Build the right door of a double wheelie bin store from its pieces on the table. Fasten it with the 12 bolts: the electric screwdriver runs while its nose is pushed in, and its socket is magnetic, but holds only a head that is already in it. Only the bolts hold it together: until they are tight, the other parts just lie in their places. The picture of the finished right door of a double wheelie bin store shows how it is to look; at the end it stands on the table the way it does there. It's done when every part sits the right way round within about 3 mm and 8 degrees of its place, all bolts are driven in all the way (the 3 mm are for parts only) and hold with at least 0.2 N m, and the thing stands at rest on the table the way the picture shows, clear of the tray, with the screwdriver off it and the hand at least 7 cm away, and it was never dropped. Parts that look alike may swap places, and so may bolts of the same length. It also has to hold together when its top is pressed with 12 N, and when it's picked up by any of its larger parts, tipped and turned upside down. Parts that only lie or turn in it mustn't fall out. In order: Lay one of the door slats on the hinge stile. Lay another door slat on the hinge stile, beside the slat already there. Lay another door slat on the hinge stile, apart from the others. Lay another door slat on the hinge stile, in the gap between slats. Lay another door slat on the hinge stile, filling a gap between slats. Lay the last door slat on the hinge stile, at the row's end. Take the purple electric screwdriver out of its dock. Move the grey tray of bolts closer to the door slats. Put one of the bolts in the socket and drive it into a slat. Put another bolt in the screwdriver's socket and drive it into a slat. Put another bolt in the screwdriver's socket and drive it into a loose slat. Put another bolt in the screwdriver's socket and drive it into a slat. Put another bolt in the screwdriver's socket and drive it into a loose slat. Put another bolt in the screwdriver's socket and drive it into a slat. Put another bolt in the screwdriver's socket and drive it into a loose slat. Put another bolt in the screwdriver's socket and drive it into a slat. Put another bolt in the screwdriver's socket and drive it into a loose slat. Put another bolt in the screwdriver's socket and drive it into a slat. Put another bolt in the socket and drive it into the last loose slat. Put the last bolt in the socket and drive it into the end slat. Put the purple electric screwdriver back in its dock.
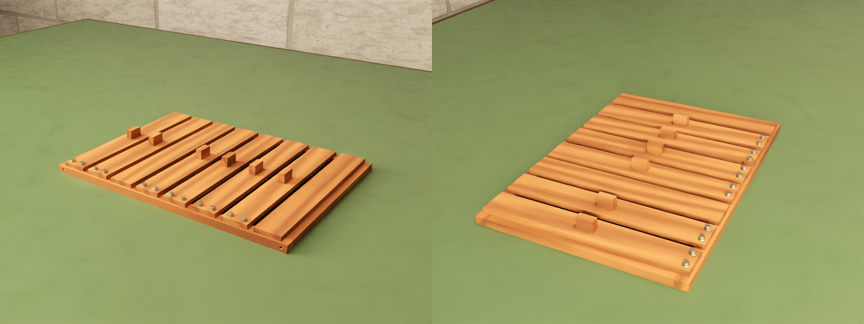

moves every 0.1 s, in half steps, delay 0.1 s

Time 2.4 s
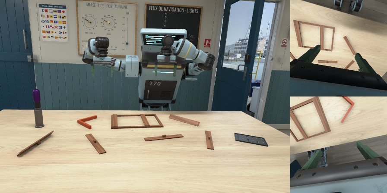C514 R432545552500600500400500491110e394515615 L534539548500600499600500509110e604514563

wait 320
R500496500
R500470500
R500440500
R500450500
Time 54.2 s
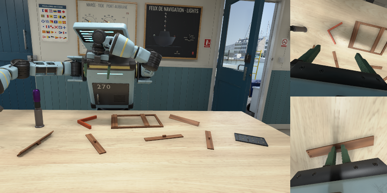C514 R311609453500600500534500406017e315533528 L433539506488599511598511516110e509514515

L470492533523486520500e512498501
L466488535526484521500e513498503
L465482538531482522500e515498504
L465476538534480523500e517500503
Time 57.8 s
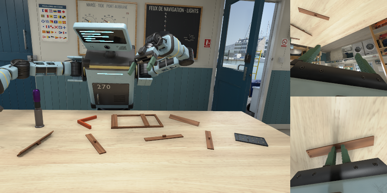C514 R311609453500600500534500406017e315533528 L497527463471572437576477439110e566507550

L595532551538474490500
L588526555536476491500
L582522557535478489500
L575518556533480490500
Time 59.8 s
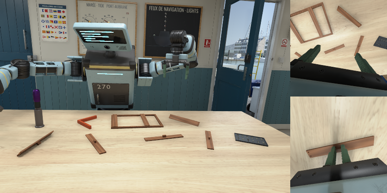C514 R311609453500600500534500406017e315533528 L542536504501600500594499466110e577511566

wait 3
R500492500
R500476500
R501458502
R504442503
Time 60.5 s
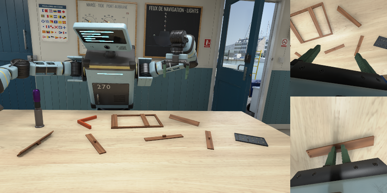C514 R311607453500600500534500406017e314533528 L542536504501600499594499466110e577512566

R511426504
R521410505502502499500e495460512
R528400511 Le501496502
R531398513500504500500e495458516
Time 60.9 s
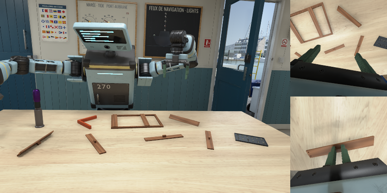C514 R313592454500600500534500406017e313527531 L542536504501600500594499466110e577511566

R530406519
R531394513500504500500
R530398516e505460506
R530402516502502499500
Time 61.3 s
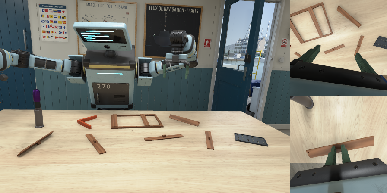C514 R320567458500600499531499405017e312516534 L542536504501600499594499466110e577511566

R534406519502502499500
R543410519500504500500
R557420525500504500500e512464505
R573440535
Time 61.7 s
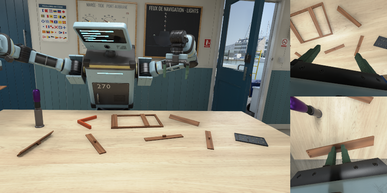C514 R329547462500600499529499404017e314509536 L542536504501600499594499466110e577511566

R586462542502502499500
R593482543502504499500
R593496543
R596500544
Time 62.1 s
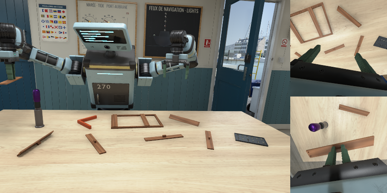C514 R347540471500600500527500404017e315506537 L542536504501600499594499466110e577511566

R597500546499502498500e507502487
R595502547499504498500
R593502547502504499500
R597502547502504499500
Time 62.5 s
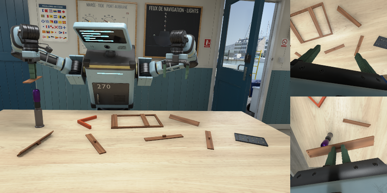C514 R367540480500600499525499403017e317505534 L542536504501600499594499466110e577511566

R599500547
R599500547501502497500
R597502546e541490466
R594502545502504499500
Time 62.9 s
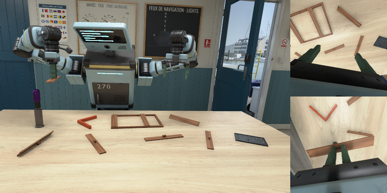C514 R388539491500600500523500403017e325502528 L542536504501600499594499466110e577511566

R591510544
R591526544499502498500
R581548538499502498500
R567570531502504499500e542526459
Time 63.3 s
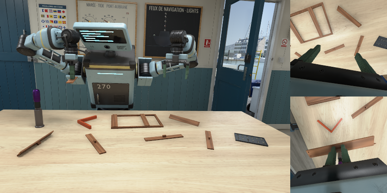C514 R405542499500600500521500402017e333499522 L542536504501600499594499466110e577511566

R552586523502504499500
R542594517
R537596515499502498500
R536596518499504498500e530532471
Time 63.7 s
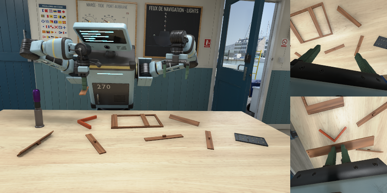C514 R419562505500600500518500402017e343508513 L542536504501600499594499466110e577511566

R535594521
R534596519500502500500
R530592516500502500500
R526574512e533532481
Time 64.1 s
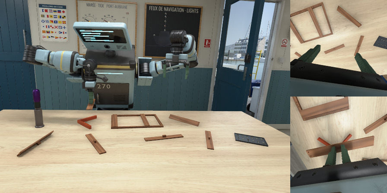C514 R426583509500600500516500401017e351516506 L542536504501600499594499466110e577511566

R517548507499502498500
R508520503
hold
hold
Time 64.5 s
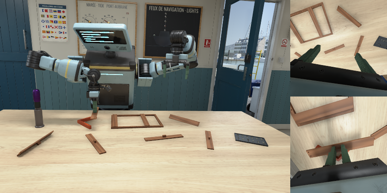C514 R429591510500600500515500401017e354519505 L542536504501600499594499466110e577512566

hold
B500501500
B499504500
R500500500 B497510500
B495517500
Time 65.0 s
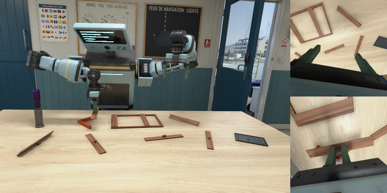C514 R430591510501600500515500401017e356519506 L543536504501600499594499466110e578512567

B494524500
B493529500
B492531500
B491533500
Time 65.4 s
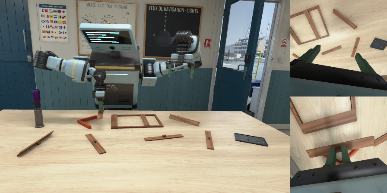C514 R441591514501600500515500401017e367519510 L554536508501600499594499466110e590512571

B490535500
B490535501
B491532501
B492529500
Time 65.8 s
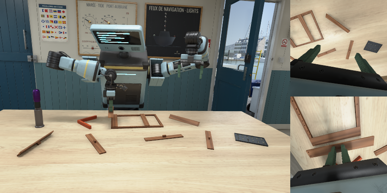C514 R455591520500600500515500401017e381519515 L568536514500600499594499466110e604512576

B494525500
B495521500
B496515500
B498508500
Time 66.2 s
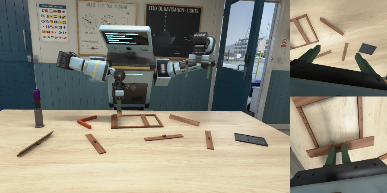C514 R464591523500600500515500401017e389519518 L578536517500600499594499466110e612512579

hold
hold
hold
hold
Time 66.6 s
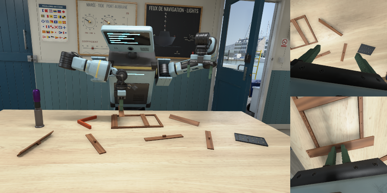C514 R466591523501600500515500401017e391519518 L579536517501600499594499466110e613512580

hold
hold
hold
hold
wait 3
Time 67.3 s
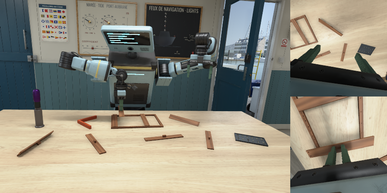C514 R466591523501600500515500401017e391519518 L579536518501600499594499466110e613512580

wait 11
R500508500
R500520500
R499530503
R499538503
R501540502
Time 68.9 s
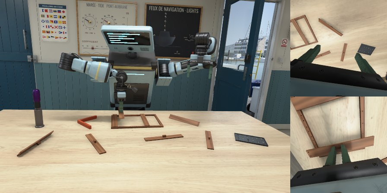C514 R466596524500600500515500401017e391522517 L579536518501600499594499466110e613512580

R501540502
R501532502
R500524500
R500516500
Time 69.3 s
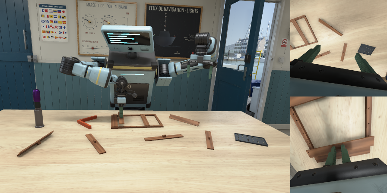C514 R466603524501600500515500401017e392526517 L579536518501600499594499466110e613512580

R502512499
hold
R500502500
hold
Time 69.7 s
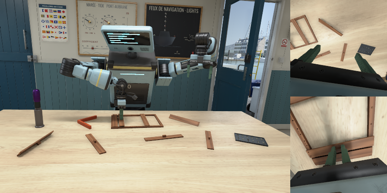C514 R466606524500600500515500401017e393528516 L579536518501600499594499466110e613512580

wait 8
R500502500
R500506500
hold
hold
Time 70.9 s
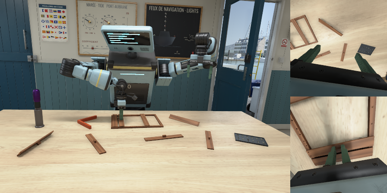C514 R466607524500600500515500401017e393528516 L579536518501600499594499466110e613512580

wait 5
R500500500500500500515
hold
hold
hold
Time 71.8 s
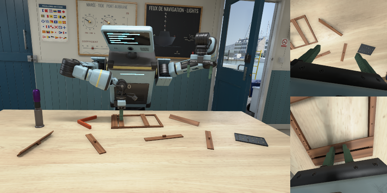C514 R466607524501600500515500401032e393528516 L579536518501600499594499466110e613512580

R500490500e501488502
R500470500 Le500500500
R500454500e494468505
R497448504
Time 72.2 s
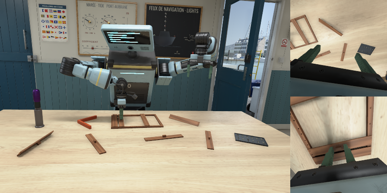C514 R466603524501600500515500401032e392525517 L579536518501600500594499466110e614512580

R500450500
R499480503
hold
R500500500
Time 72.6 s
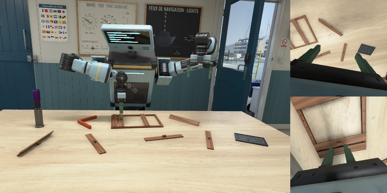C514 R466595524501600500515500401032e391521518 L579536518501600499594499466110e614511580

hold
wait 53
R499500494500498500505
R492498475500496500500
R486494453500494500500
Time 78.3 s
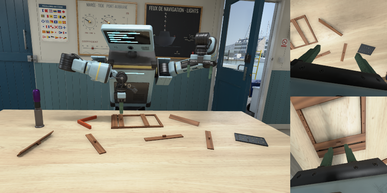C514 R466595523500600500516500401037e391521518 L579536518501600499594499466110e614511580

R479492430500490500497
R475492414500486500500
R471492407500484500500e481502507
R470492408500484500500 Le500500500
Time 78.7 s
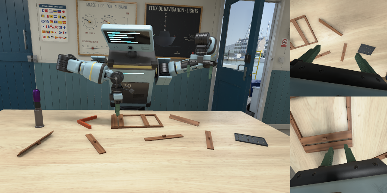C514 R461593508501600500524500403034e387522519 L579536518501600499594499466110e614511580

R470490408498486501500
R471488405497486499500
R470500412500484500500
R473494411498484501500
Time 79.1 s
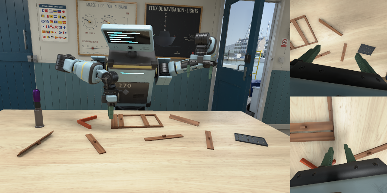C514 R454591485501600500537500407034e385523519 L579536518501600499594499466110e614511580

R475494410498486501500
R477492409498486501500
R476492411500486500500
R473494415500486500500e539506489
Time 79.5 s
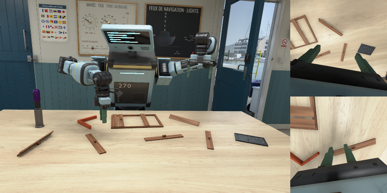C514 R448590466501600501546500411034e391526517 L579536518501600499594499466110e614511580

R471498416498486501500 Le500500500
R476506425496486502500
R485524456
R496520478e516506496
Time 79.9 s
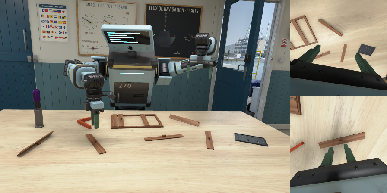C514 R443591452500600500554500416034e398529515 L579536518501600500594499466110e614511580

R500520496
hold
hold
hold
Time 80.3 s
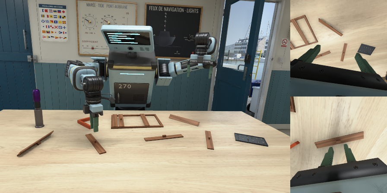C514 R443593451500600500554500416034e400530514 L579536518501600499594499466110e613512580

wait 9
R498512501
R498528501
R500546500502500499500
R502556499
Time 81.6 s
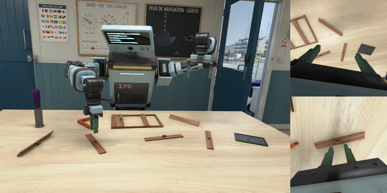C514 R443596451500600500554500416034e400532514 L579536518501600499594499466110e613512580

R502552499
R500536500
R500524500
R502516499
